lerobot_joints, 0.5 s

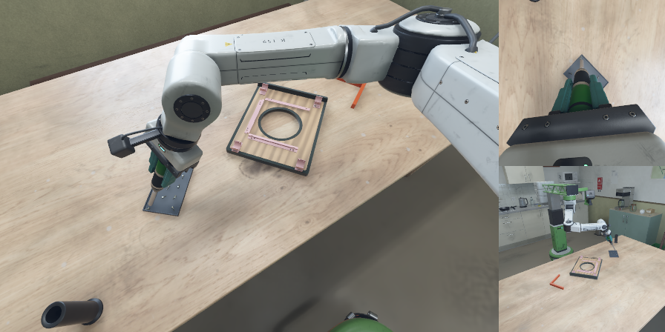R joints 41 77 -95 104 -102 60 -43, 784 198 158, 17 44 -88, 93 22 29, 31. Torso joints 416. Base. Head -31 59. Camera 500 160 561, 44 -27 -86, -52 -85 0
{"j1.pos": 40.9, "j2.pos": 76.6, "j3.pos": -94.6, "j4.pos": 104.3, "j5.pos": -101.9, "j6.pos": 60.5, "j7.pos": -43.4, "grip.pos": 33, "t1.pos": 416.0, "forward.pos": 0.0, "left.pos": 0.0, "turn_left.pos": 0.0, "pan.pos": -31.3, "tilt.pos": 59.2}

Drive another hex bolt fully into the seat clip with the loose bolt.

{"j1.pos": 69.3, "j2.pos": 58.0, "j3.pos": -110.6, "j4.pos": 106.5, "j5.pos": -89.7, "j6.pos": 32.4, "j7.pos": -80.3, "grip.pos": 0, "t1.pos": 414.0, "forward.pos": -0.1, "left.pos": 0.1, "turn_left.pos": 0.0, "pan.pos": -31.3, "tilt.pos": 59.2}
